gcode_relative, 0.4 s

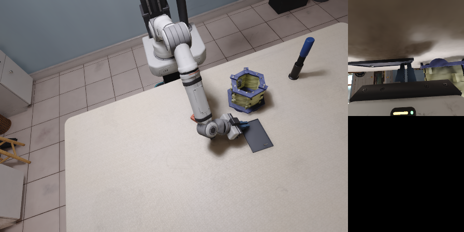R 646 241 22, -9 84 -54, -99 -11 0, 6. Base. Camera 1062 -42 937, -53 -2 -85, 23 96 -17

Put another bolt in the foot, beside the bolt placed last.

G91 G1 X-13.3 Y4.7 Z55.1 A-11.3 B1.5 C-3.4 S0.3
